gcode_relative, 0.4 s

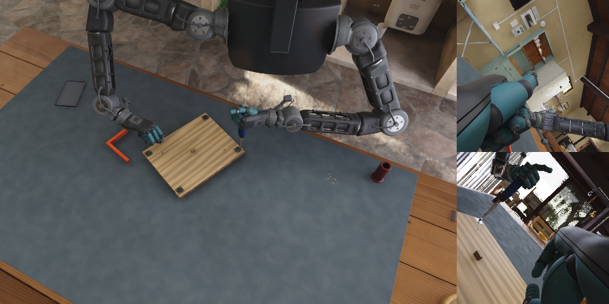R 302 -400 117, 33 40 -86, 20 86 47, 2, tips 17 34 106, 18 60 108, 6 43 74, -10 40 66. L 207 -148 257, -50 -86 9, -86 50 -9, 0, tips 55 -100 78, 22 -33 64, 5 -30 61, -11 -28 61. Base. Camera 987 -71 1172, -54 -5 -84, -10 100 0

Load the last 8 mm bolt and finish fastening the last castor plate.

T1 G91 G1 X-11.0 Y-61.5 Z-0.2 A-6.2 B12.2 C-23.3 S2.3
